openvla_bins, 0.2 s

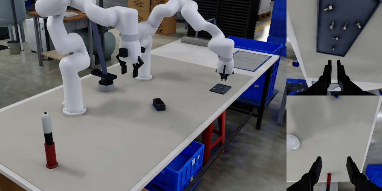R -63 -114 1428, -1 91 42, 80 26 -53, 60. L 536 -124 2031, 9 72 69, -94 -15 29, 13. Camera 788, 2 -91 -41

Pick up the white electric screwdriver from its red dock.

105 126 100 127 155 141 173 128 128 128 128 128 128 38
